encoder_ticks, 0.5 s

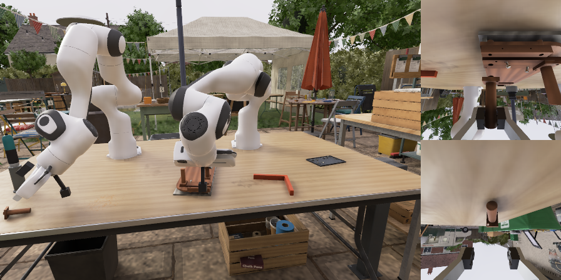R joints 11 31 -22 125 -86 34 -35, 605 -534 73, 23 -73 -64, 96 29 0, 44. L joints 14 66 26 55 -8 110 -158, 578 46 100, -73 18 -66, -24 -97 0, 14. Camera 1301 -38 380, -96 13 -25, 14 99 -3
2175,2406,1793,3465,1075,2429,1646,44,2202,2794,2344,2672,1955,3302,248,14

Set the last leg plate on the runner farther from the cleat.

2175,2406,1793,3465,1075,2429,1646,44,2173,2719,2350,2819,1943,3174,251,0
